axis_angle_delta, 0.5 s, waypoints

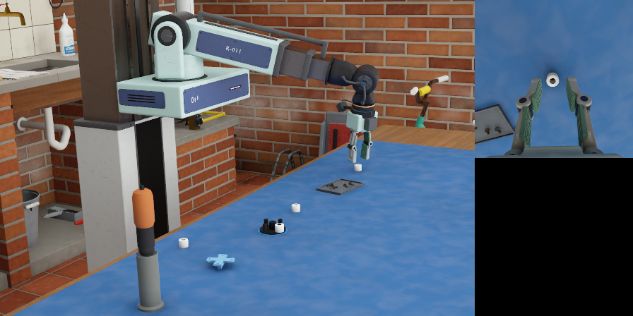R 520 204 805, -14 9 -99, 40 92 3, 36. Base. Camera 1461 -1806 1379, -54 80 -25, 83 55 -4

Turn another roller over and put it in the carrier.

position: 1.2 -1.4 0.3; rotation: 0.48 0.75 -0.46 39.2; gripper: 3.4
